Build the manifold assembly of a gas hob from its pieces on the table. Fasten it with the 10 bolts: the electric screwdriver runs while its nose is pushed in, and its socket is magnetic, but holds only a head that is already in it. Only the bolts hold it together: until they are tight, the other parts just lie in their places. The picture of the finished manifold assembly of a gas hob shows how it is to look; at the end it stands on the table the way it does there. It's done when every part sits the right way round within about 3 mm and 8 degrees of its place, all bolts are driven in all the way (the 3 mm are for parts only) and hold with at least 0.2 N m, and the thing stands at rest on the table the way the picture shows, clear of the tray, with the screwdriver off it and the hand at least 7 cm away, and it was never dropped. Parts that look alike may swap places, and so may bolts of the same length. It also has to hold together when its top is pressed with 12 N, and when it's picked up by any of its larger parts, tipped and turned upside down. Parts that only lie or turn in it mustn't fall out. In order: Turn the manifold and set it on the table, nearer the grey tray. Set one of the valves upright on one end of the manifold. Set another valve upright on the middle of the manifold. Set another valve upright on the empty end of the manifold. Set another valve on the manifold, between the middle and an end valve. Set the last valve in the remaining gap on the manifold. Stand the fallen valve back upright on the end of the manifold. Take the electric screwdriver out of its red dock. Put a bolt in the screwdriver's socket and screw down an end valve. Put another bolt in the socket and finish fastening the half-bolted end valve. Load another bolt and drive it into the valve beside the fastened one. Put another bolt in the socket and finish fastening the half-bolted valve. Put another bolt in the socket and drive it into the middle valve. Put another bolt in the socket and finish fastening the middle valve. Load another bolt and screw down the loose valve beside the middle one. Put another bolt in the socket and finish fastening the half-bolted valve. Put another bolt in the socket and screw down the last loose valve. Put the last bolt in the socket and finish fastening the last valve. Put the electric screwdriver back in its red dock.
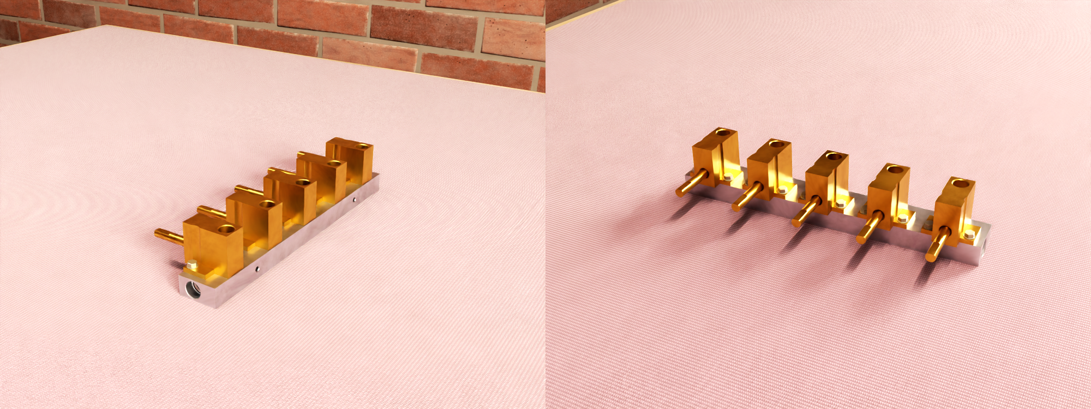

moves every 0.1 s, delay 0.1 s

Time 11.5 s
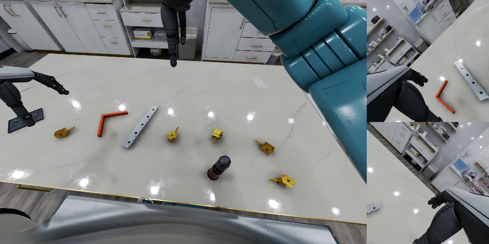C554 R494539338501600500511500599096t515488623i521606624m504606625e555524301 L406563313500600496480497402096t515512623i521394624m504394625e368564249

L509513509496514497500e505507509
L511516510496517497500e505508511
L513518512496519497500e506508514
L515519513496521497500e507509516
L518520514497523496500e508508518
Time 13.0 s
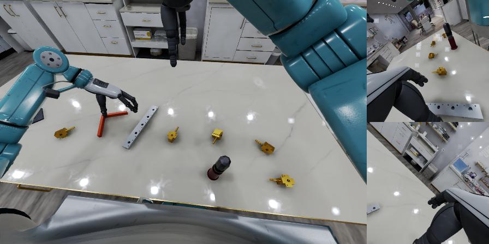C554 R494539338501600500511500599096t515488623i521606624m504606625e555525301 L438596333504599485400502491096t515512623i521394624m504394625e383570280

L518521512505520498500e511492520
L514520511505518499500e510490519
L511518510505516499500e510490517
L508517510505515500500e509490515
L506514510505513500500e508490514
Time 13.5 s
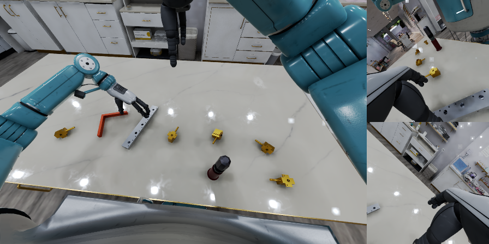C554 R494539338501600500511500599096t515488623i521606624m504606625e555525301 L446607339502600493403504524096t515512623i521394624m504394625e389565290

L503512509505511501500e506490512
L500510508504509501500e505491509
L499508507503507501500e505492508
L499506506503506501500
L499505504503504501500e502495504
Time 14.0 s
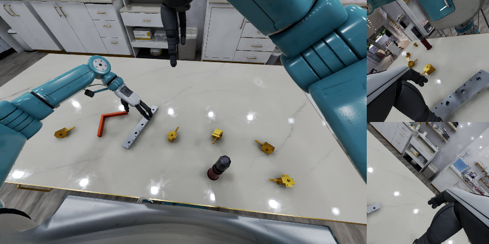C554 R494539338501600500511500599096t515488623i521606624m504606625e555524301 L446612343500600499408500539096t515512623i521394624m504394625e392561295

L499503502
L499501501
L500500500500501500500
hold
hold
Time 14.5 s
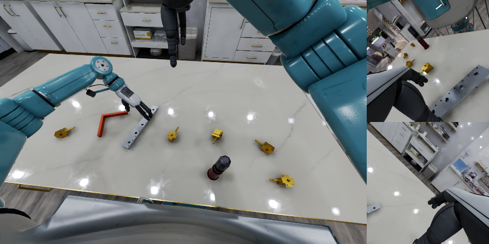C554 R494539338501600500511500599096t515488623i521606624m504606625e555525301 L446613344500600501409499541096t515512623i521394624m504394625e392560296

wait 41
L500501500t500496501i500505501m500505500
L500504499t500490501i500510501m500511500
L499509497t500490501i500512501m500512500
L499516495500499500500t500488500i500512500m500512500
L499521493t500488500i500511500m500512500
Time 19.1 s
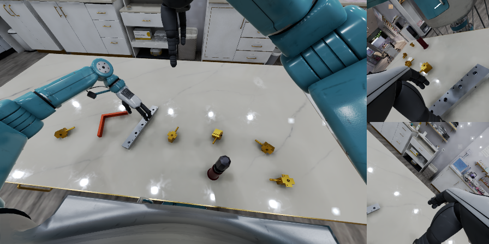C554 R494539338501600500511500599096t515488623i521606624m504606625e555525301 L445616343500600500409499541078t515500624i521408626m504407625e392561295

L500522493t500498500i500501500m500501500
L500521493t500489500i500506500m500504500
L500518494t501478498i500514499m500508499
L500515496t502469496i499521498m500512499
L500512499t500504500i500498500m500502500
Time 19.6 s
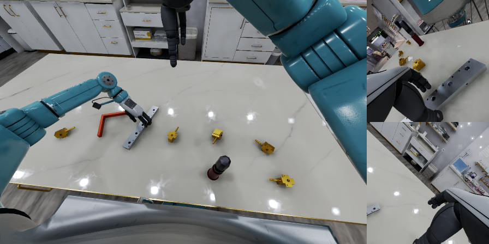C554 R494539338501600500511500599096t515488623i521606624m504606625e555525301 L445626340500600501409499541038t516475623i521425625m504419625e392566292

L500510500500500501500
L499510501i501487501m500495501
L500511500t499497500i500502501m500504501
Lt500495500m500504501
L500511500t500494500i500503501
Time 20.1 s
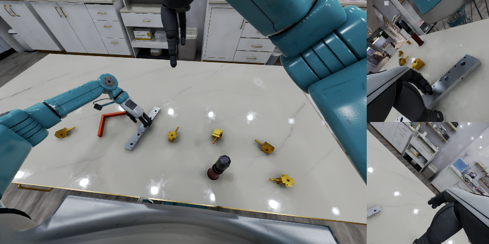C554 R494539338501600500511500599096t515488623i521606624m504606625e555525302 L446627340501600500409501541044t515484624i521428625m505421625e392566293

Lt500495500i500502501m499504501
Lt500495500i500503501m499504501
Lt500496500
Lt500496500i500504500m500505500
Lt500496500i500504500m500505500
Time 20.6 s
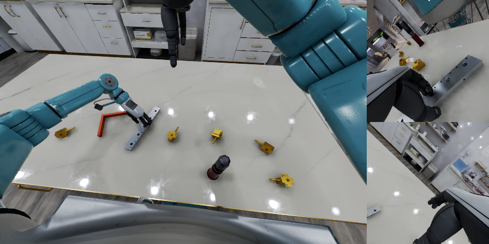C554 R494539338501600500511500599096t515488623i521606624m504606625e555525302 L446627340501600500409501541035t515478625i522431625m504425625e392566293

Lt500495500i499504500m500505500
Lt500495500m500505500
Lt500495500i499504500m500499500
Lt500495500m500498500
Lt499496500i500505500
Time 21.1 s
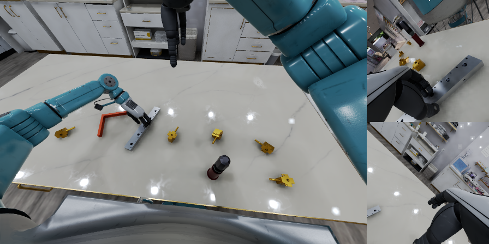C554 R494539338501600500511500599096t515488623i521606624m504606625e555525302 L446627340501600500409501541026t516470625i522431625m504429625e392566293

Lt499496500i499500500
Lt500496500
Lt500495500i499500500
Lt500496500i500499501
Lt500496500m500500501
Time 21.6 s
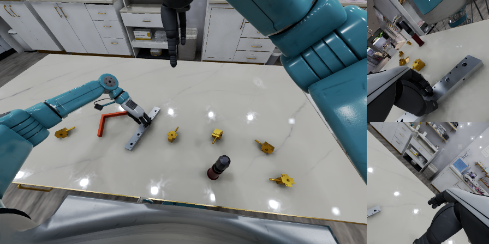C554 R494539338501600500511500599096t515488623i521606624m504606625e555525302 L446627340501600500409501541020t515464625i522430625m504428625e392566293

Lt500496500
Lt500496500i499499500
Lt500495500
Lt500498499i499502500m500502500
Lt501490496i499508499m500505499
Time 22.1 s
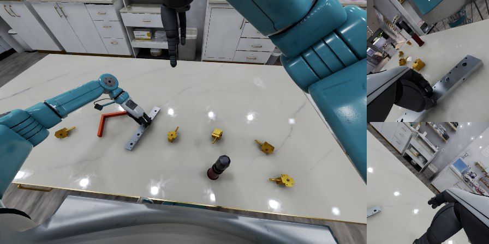C554 R494539338501600500511500599096t515488623i521606624m504606625e555525302 L446627340501600500409501541015t515458625i522430625m504428625e392566293

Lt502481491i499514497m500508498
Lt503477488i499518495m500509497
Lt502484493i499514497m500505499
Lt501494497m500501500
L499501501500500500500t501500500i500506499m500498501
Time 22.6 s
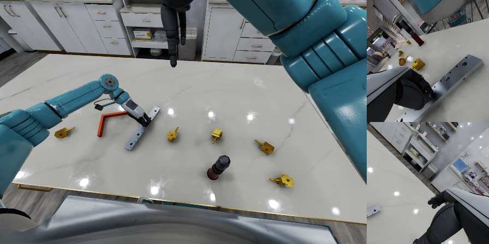C554 R494539338501600500511500599096t515488623i521606624m504606625e555525302 L446627340501600500409501541000t516444618i521436623m504437623e392566293

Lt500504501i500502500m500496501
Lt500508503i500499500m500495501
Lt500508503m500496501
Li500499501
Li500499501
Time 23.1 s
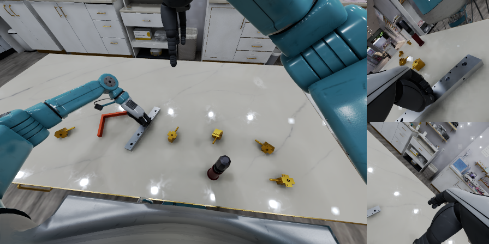C554 R494539338501600500511500599096t515488623i521606624m504606625e555524302 L446627340501600500409501541004t516453622i521436624m504432624e393566293

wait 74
L500501500
L501499500
L501498500t500503501i500497501m500499501
L502496499t499515503i500491501m500494501
L502496498t499530503i500484501m500488501
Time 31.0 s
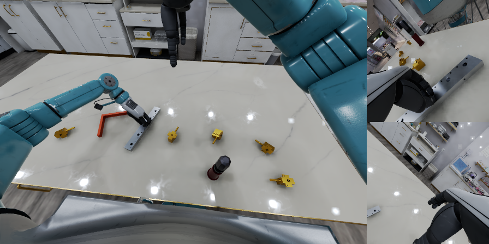C554 R494539338501600500511500599096t515488623i521606624m504606625e555525301 L447626340501600500409501541012t516458623i521432625m504429625e392566293

L503497497t499532501i500483500m500486500
L503499497500500501500i500489500
L503499497t500511499
L503499497
L503500497
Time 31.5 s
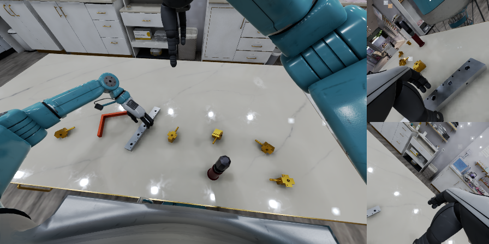C554 R494539338501600500511500599096t515488623i521606624m504606625e555525301 L448625338500600500409500541059t515490624i521416625m504415625e392566292

L502500498500500501500
L501500499
hold
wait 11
L500502500
L500504500501500499500
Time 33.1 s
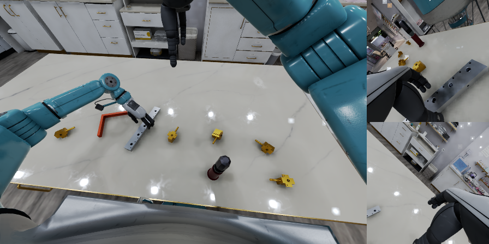C554 R494539338501600500511500599096t515488623i521606624m504606625e555525301 L449625338499600500409499541060t515490624i521416626m504415625e392566292

L500506499
L500507499
L500508500
L499508500
L499506500
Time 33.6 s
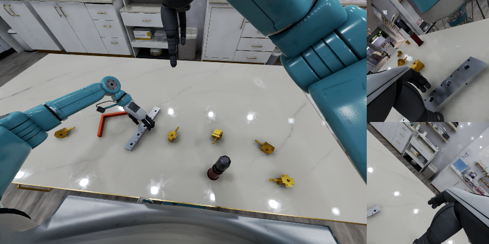C554 R494539338501600500511500599096t515488623i521606624m504606625e555525301 L449628337500600501409499541060t515490624i521416626m504415625e392567292

L500503500
hold
Lt500498500i500501500m500501500
Lt500494500i500505500m500505500
hold
Lt500495500i500505500m500505500
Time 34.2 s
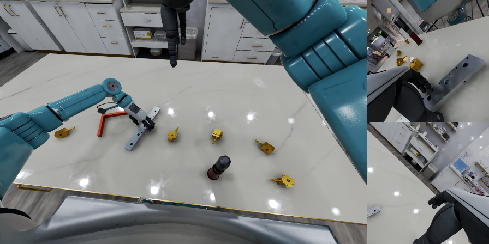C554 R494539338501600500511500599096t515488623i521606624m504606625e555525301 L449630337500600501409499541053t515487624i521419626m504418625e392568292

Lt500496500i500505500m500505500
Lt500496500i500505500m500505500
Li500505500m500505500
Lt500496500i500506500m500505500
Lt500496500i500506500m500505500
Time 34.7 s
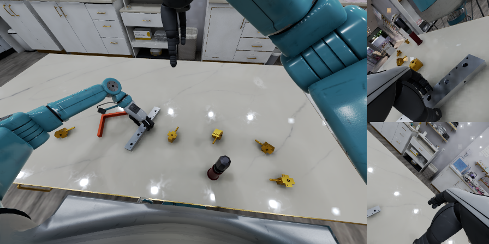C554 R494539338501600500511500599096t515488623i521606624m504606625e555525301 L449630337500600501409499541040t515481624i521427626m504426625e392568292

Lt500496500i500506500m500505500
Lt500496500i500500499m500502500
Lt500496500m500499500
Lt500494499i500507499m500503499
Lt501484496i500516497m500507498
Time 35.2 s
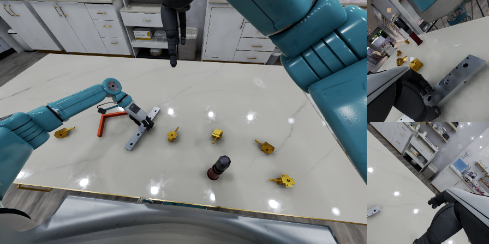C554 R494539338501600500511500599096t515488623i521606624m504606625e555525301 L449630337500600501409499541034t515477625i521428625m504428625e392568292

Lt502475491i499522494m501511496
Lt503474491
Lt503473491i499521493m501511496
Lm500511497
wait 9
L499498501
L499496500
L499492500500501500500i499521494
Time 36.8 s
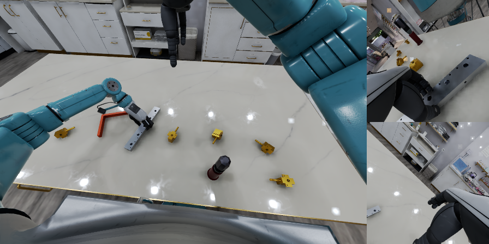C555 R494539338501600500511500599096t515488623i521606624m504606625e555525301 L448629337500600501409499541030t515476624i521431625m504431625e392567292

L499487498500502500500
L496485495500505500500
L493487491500509500500
L490492486500513500500
L488496483500516500500
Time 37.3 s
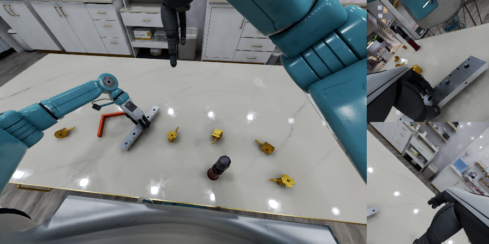C555 R494539338501600500511500599096t515488623i521606624m504606625e555525301 L446624334500600501414499552030t515476624i522432626m504431625e390565291

L486498481500518500500
L484499480499518500500
L484500480499518500500
L484501480500518500500
L485500480500519500500e492494495
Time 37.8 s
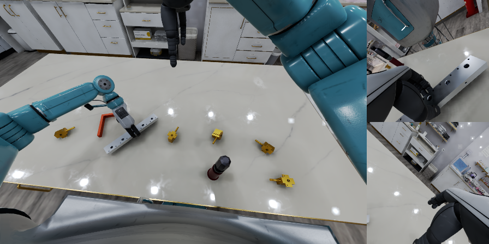C555 R494539338501600500511500599096t515488623i521606624m504606625e555525301 L438624324500600501436499577030t515476624i522432626m504431625e386564288

L483499480500519500500t503472491
L483499480500518500500
L483500480499518501500
L483500480499518501500
L483500481500518500500
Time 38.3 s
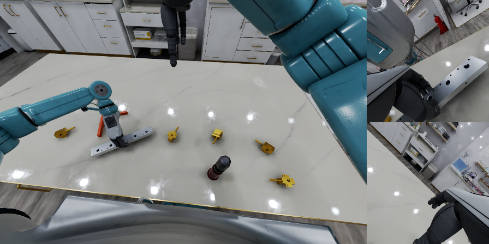C555 R494539338501600500511500599096t515488623i521606624m504606625e555524301 L428624313500600501465499594030t515476624i522432626m504431625e382561284

L486501483500516500500
L489503486500513500500
L493506490499508500500
L496507494499504500500
L499506497500502500500
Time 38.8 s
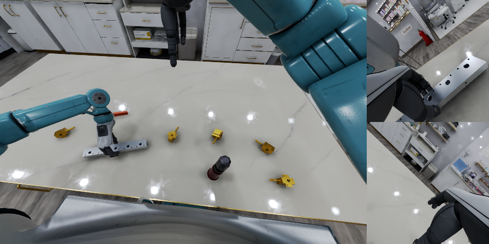C555 R494539338501600500511500599096t515488623i521606624m504606625e555524301 L423627307501600500485500599030t515476624i522432626m504431625e379561281

L500503499
L500501500
hold
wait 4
L501499500
L501500500
